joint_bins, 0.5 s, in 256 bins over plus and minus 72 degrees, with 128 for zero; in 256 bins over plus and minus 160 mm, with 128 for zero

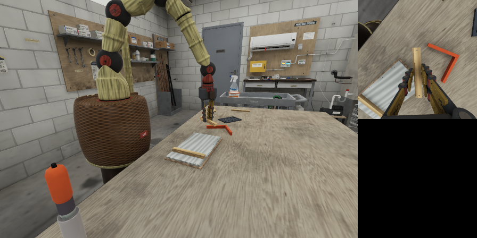R joints -30 19 39 95 1 26 71, 477 257 858, 0 1 -100, 68 74 1, 22. Torso joints 261. Base. Camera 720 -636 1141, -41 86 -29, 91 42 -3

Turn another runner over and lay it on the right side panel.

149 120 132 138 126 122 63 38 128 128 128 128
